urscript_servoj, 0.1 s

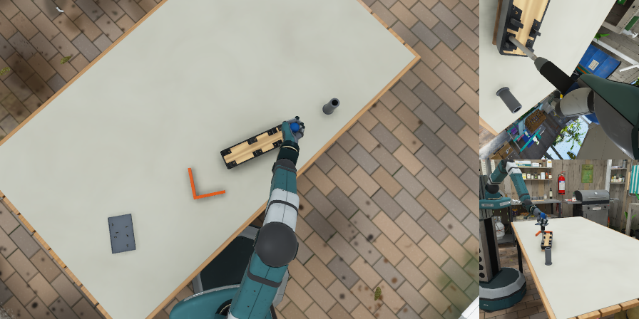R joints 31 51 100 -37 -95, 641 -384 213, 34 -90 -29, 85 42 -31, 0, tips 36 62 103, 20 35 71, 5 36 70. Torso joints 710. Base. Camera 432 -86 1386, 11 -3 -99, -22 -98 1
servoj([0.5342, 0.8931, 1.7529, -0.6442, -1.6522])
rq_move(255)
set_thumb([0.036, 0.062, 0.103])
set_index([0.020, 0.035, 0.071])
set_middle([0.005, 0.036, 0.070])
set_torso([0.710])
set_base([0.000, 0.000, 0.0000])

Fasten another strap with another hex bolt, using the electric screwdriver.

servoj([0.5356, 0.9062, 1.7467, -0.6517, -1.6533])
set_thumb([0.034, 0.065, 0.101])
set_index([0.021, 0.045, 0.057])
set_middle([0.006, 0.045, 0.053])
